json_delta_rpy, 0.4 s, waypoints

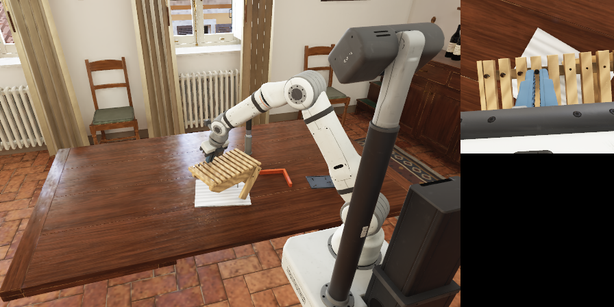R 602 356 187, 41 17 -90, 39 -92 0, 6. Base. Camera -505 575 874, 83 -23 -50, -27 -96 0

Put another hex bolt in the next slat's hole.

{"arm": {"position": {"x": -0.6, "y": 0.4, "z": -1.9}, "grip": 0.00}, "base": {"forward": 0.0, "left": 0.1, "turn_left": 0.0}}
